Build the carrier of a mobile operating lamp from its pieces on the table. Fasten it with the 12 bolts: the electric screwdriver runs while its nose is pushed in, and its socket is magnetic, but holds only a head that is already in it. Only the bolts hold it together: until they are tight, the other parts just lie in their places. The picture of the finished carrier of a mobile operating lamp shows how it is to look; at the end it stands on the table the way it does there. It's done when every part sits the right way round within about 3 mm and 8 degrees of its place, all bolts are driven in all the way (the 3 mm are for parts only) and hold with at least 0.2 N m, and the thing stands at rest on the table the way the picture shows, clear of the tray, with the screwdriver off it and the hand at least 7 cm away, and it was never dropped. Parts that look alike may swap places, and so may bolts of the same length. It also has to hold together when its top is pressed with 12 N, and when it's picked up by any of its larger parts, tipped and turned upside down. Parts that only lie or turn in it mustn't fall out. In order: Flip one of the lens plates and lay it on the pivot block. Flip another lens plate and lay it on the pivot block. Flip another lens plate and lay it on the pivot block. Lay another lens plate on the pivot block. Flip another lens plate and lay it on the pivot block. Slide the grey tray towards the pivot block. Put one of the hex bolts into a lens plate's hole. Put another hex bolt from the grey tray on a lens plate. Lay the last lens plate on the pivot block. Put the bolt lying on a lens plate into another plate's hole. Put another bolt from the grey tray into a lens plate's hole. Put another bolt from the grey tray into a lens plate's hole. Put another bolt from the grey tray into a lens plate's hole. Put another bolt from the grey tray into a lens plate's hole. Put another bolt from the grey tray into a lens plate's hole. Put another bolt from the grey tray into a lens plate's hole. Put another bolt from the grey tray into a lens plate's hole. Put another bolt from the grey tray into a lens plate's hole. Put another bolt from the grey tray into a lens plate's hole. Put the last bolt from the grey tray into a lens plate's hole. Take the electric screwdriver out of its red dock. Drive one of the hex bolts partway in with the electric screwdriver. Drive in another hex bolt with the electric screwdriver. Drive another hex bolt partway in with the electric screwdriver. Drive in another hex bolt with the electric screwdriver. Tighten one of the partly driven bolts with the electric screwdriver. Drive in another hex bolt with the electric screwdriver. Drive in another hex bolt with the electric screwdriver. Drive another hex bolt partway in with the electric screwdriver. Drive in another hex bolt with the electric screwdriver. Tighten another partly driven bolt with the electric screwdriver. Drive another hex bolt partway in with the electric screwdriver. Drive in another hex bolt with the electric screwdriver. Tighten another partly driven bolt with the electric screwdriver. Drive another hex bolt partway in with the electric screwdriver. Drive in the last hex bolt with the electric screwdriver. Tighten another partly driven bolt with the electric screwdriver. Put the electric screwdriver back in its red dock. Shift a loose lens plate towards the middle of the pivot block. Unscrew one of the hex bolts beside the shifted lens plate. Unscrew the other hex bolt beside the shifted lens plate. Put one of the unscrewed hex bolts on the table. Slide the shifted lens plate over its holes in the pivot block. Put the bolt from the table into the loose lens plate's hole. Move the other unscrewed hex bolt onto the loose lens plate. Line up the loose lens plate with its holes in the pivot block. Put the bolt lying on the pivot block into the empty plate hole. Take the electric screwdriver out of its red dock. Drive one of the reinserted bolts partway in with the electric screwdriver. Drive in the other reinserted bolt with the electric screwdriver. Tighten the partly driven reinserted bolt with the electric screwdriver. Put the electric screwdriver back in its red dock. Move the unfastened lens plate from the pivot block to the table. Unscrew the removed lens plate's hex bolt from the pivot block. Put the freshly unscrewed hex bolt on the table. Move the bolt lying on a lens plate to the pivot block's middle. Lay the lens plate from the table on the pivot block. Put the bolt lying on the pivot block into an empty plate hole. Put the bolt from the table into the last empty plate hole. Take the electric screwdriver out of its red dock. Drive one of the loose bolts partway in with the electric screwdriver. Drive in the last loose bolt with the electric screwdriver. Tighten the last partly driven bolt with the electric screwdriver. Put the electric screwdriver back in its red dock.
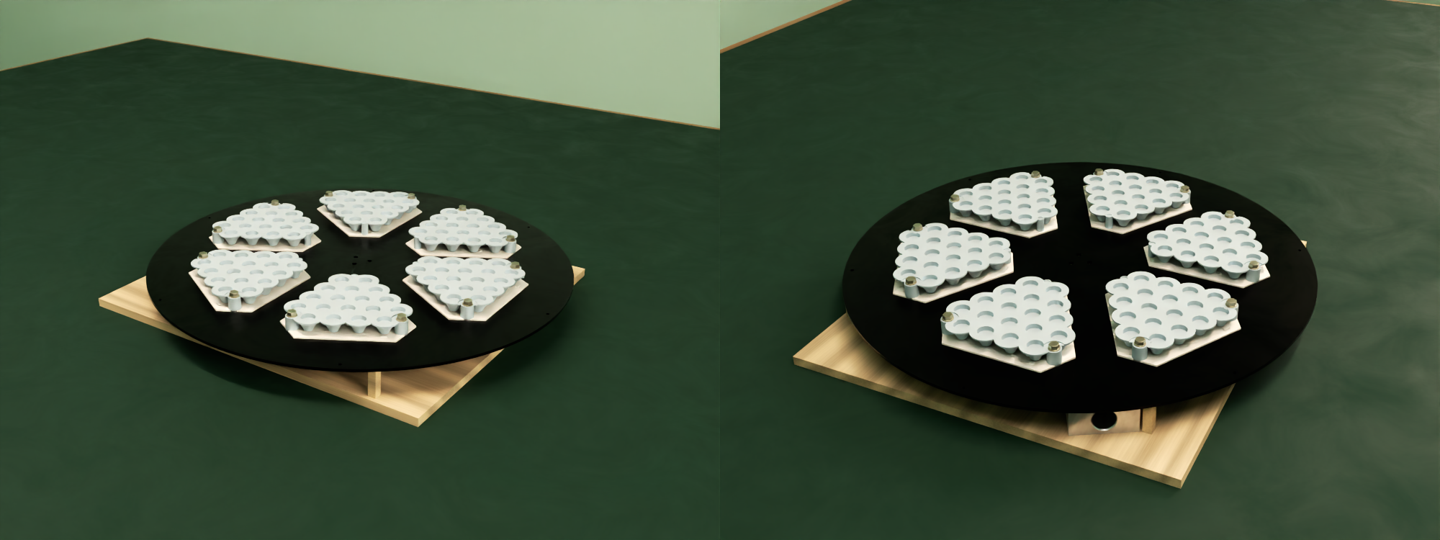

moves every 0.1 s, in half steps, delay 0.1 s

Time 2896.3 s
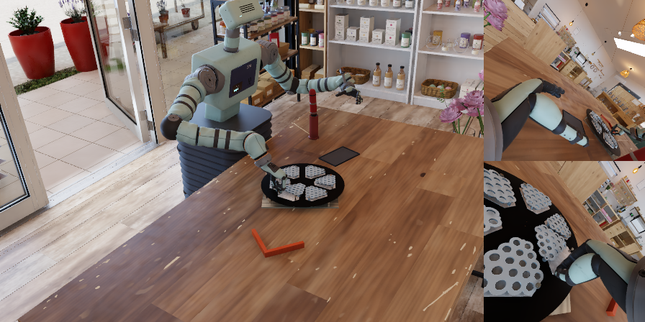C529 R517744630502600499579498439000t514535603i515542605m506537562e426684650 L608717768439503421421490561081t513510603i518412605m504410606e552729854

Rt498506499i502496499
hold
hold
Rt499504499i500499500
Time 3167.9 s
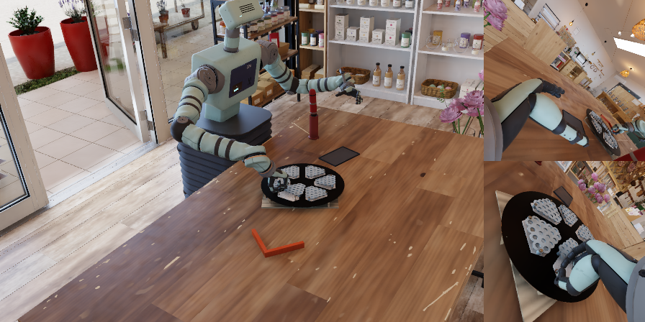C529 R516744627499600500591501542000t515532591i516546592m505538553e435686648 L608717768439503421421490561081t513510603i518412605m504410606e552729854

Rt500502499i500497499
Rt500499500i501500500
Ri500501500
R499498501t500498500i500502500
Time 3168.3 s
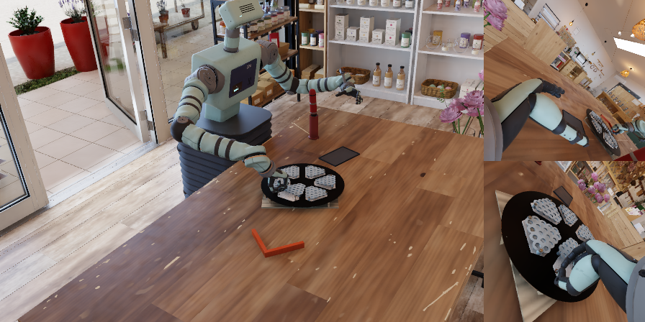C529 R516744627499600500591501542000t515532591i516546592m505538553e435686648 L608717768439503421421490561081t513510603i518412605m504410606e552729853

Rt500497500i500503500
Rt500496500i500504500
Ri500504500m500499504
Ri499503500m500500505
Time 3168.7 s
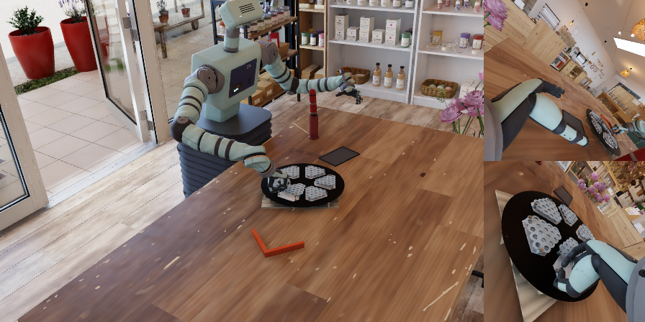C529 R516744627499600500591501542003t515528591i516550592m505537554e435686648 L607717768439503421421490561081t513510603i518412605m504410606e552729853

Rm500500505
Rm500500505
Rm500499504
Rm500499504
